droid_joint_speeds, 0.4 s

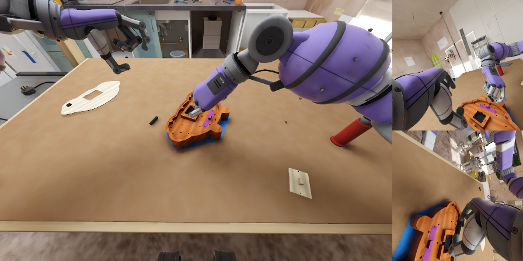R joints 114 40 -69 108 97 -69 -74, 521 -24 874, 52 17 -84, -57 80 -19, 22, tips 16 21 107, 17 72 108, 7 44 67, -10 42 59. L joints 107 61 -50 102 119 -54 -19, 546 139 1006, 9 -53 -84, -52 70 -49, 32, tips 16 -15 108, 16 -79 108, 6 -44 74, -10 -40 66. Torso joints 268. Base. Head 0 50. Camera 204 0 1145, 64 0 -77, 0 -100 0

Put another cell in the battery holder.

[0.06, -0.09, -0.09, 0.00, -0.20, -0.04, 0.82, 0.92, 0.000, 0.000, 0.000, 0.000, 0.000, 0.000, 0.000, 0.000, 0.000, 0.000, 0.000, 0.000, 0.34, 0.29, -0.02, 0.12, -0.30, -0.58, 0.43, 0.67, 0.000, 0.000, 0.000, 0.000, 0.000, 0.000, 0.000, 0.000, 0.000, 0.000, 0.000, 0.000, 0.000, 0.000, 0.000, 0.000, 0.00, 0.00]
